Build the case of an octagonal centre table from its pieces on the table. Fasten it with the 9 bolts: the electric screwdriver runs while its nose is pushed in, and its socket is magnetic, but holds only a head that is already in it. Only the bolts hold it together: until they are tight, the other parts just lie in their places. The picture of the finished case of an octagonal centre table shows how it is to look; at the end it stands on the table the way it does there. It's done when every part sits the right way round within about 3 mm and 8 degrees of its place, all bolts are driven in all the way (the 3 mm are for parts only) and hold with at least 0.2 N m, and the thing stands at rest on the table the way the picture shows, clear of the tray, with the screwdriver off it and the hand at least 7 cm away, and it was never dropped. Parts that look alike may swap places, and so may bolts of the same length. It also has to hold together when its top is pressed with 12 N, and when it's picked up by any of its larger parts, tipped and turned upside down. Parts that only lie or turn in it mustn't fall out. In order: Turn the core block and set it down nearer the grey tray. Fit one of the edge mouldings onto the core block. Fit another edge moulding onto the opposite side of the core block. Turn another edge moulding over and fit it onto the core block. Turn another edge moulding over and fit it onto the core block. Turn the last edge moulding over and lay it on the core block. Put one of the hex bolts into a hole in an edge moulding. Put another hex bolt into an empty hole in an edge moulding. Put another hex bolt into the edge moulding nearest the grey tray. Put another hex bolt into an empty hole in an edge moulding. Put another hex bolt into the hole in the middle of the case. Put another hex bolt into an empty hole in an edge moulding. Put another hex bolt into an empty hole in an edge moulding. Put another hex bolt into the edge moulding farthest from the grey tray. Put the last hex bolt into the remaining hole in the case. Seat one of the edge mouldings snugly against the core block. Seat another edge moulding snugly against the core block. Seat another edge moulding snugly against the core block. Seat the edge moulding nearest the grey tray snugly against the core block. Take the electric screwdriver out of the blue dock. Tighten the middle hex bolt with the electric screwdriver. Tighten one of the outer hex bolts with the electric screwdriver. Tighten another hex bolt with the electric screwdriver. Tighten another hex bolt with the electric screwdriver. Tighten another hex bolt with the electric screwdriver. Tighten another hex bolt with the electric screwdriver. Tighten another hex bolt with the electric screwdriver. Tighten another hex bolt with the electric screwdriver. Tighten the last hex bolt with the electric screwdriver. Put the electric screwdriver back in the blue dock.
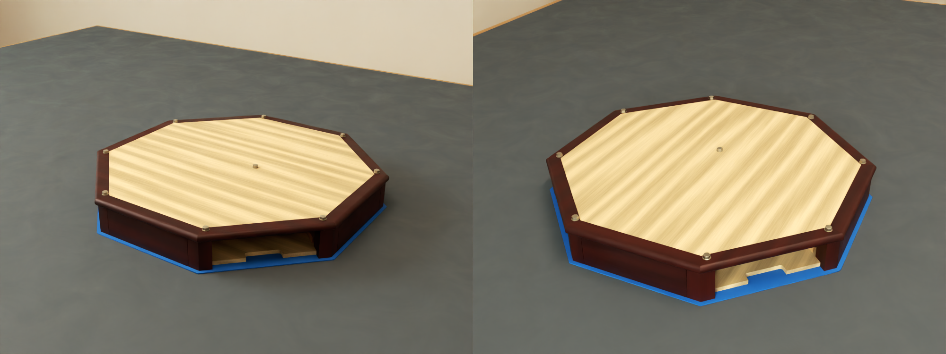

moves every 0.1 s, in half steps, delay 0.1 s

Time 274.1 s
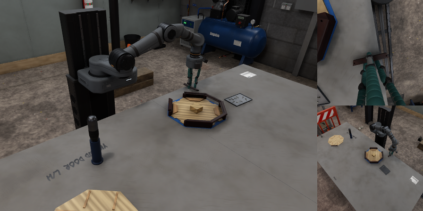C531 R561676602500600500406500533032e515583571

hold
hold
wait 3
R500500500500500500507
hold
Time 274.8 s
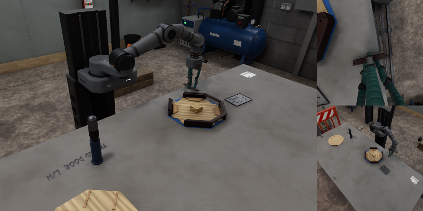C531 R561676602500600500406500533032e515584571

R500500500500500500514
R500500500500500500508
hold
hold
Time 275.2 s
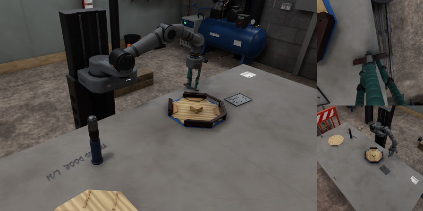C531 R561676602500600500406500533040e515584571

R500498500500500500506
R500490500
R500476500
R500458500498498500500
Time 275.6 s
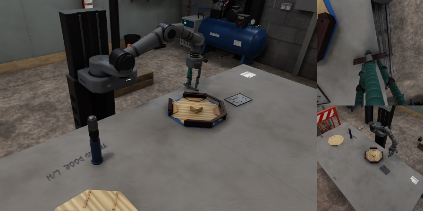C531 R561674602500600500406500533046e514583571

R500448500498492500500
R498456504494478496500
R494472504489460493500
R491488511481438491503
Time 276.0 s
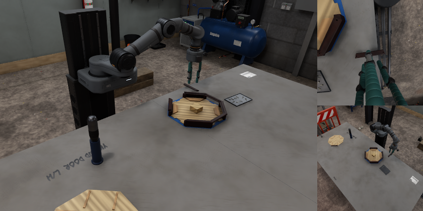C531 R561665602502600497402503521046e513577571

R491498511475422492500
R491502513471416494500
R491502511470418496494
R491502511468418498500
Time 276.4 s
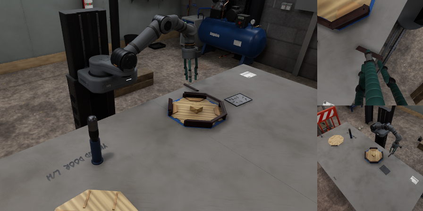C531 R559664604514598483408507463049e508574578

R491502511466420502496
R491502513462422505500
R491502513458422507500
R489502513457424511500
